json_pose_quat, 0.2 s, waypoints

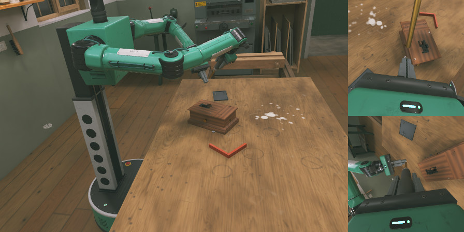R 643 102 340, -43 51 -74, 48 -57 -67, 35. L 551 210 197, 43 -51 -74, -77 -64 0, 2. Base. Camera 738 -1306 801, -23 85 -48, 97 21 -10
{"right": {"position": [0.643, 0.102, 0.340], "rotation": [0.337, -0.878, -0.318, 0.122], "gripper": 0.035}, "left": {"position": [0.551, 0.210, 0.197], "rotation": [0.152, 0.846, -0.396, 0.324], "gripper": 0.002}, "base": [0.000, 0.000, 0.000]}

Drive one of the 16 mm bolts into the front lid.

{"right": {"position": [0.641, 0.104, 0.337], "rotation": [0.338, -0.877, -0.318, 0.122], "gripper": 0.025}, "left": {"gripper": 0.000}}
